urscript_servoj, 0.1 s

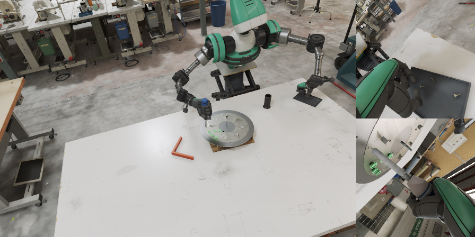R joints 15 57 19 93 116 -47 -150, 621 -459 184, 99 -9 -8, 8 99 -13, 0, tips 35 64 103, 20 37 69, 6 36 69, -9 32 65, -21 30 62. L joints 102 41 -100 80 106 -111 -154, 492 254 14, 0 0 -100, 97 -24 0, 3, tips 17 -34 107, 18 -60 108, 6 -43 74, -10 -40 66, -22 -39 59. Torso joints 149. Base. Camera 1562 -770 1064, -75 12 -66, 26 96 -13
servoj([0.2536, 0.9992, 0.3375, 1.6204, 2.0294, -0.8241, -2.6133]) # right
rq_move(255) # right
set_thumb([0.035, 0.064, 0.103]) # right
set_index([0.020, 0.037, 0.069]) # right
set_middle([0.006, 0.036, 0.069]) # right
set_ring([-0.009, 0.032, 0.065]) # right
set_little([-0.021, 0.030, 0.062]) # right
servoj([1.7821, 0.7202, -1.7525, 1.3926, 1.8494, -1.9430, -2.6884]) # left
rq_move(248) # left
set_thumb([0.017, -0.034, 0.107]) # left
set_index([0.018, -0.060, 0.108]) # left
set_middle([0.006, -0.043, 0.074]) # left
set_ring([-0.010, -0.040, 0.066]) # left
set_little([-0.022, -0.039, 0.059]) # left
set_torso([0.149])
set_base([0.000, 0.000, 0.0000])

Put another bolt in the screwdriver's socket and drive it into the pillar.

servoj([0.2545, 1.0049, 0.3453, 1.6270, 2.0285, -0.8247, -2.6032]) # right
set_thumb([0.034, 0.066, 0.102]) # right
set_index([0.020, 0.044, 0.057]) # right
set_middle([0.006, 0.043, 0.058]) # right
set_ring([-0.011, 0.041, 0.053]) # right
set_little([-0.022, 0.040, 0.049]) # right
servoj([1.7827, 0.7228, -1.7522, 1.3959, 1.8495, -1.9426, -2.6877]) # left
rq_move(247) # left
set_index([0.018, -0.060, 0.107]) # left
set_ring([-0.010, -0.040, 0.065]) # left
set_little([-0.021, -0.039, 0.059]) # left
